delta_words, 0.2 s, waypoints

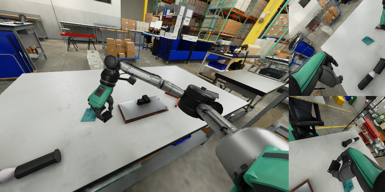R -128 334 300, 8 99 12, -53 14 -83, 13, tips 15 28 124, 15 67 125, 7 45 63, -10 43 56, -22 42 51. L -467 148 101, 0 100 0, 20 0 -98, 21, tips 15 -22 124, 15 -72 126, 6 -44 74, -10 -41 66, -22 -39 59. Base. Head -28 22. Camera 435, 7 58 81, 99 -12 0

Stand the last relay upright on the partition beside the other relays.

R right 37 up 3 away 61 cw 7 tipleft 1 close 13t501516496i503483495m500500500r500500500l500500500 L right 0 close 1t501500500i500500500m500500500r500500499l500500500 B500500500
